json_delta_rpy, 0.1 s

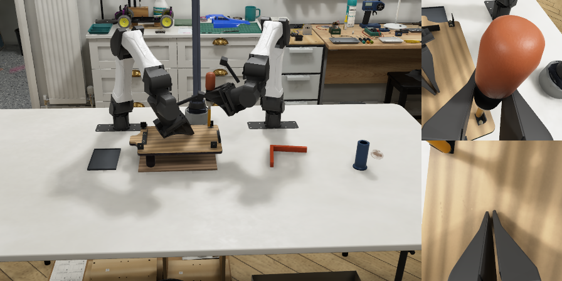R 314 -28 98, -23 40 -89, 93 37 -7, 4. L 244 31 209, -36 -81 -46, -91 42 -3, 29. Camera 1876 -40 835, -90 5 -44, 5 100 0

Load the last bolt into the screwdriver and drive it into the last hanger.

{"right": {"position": {"x": 0.3, "y": -0.3, "z": -0.5}, "rotation": {"roll": -0.1, "pitch": -0.1, "yaw": 0.0}}, "left": {"position": {"x": -3.8, "y": 1.7, "z": 9.2}, "rotation": {"roll": -0.8, "pitch": -1.9, "yaw": 0.0}, "grip": 0.25}}
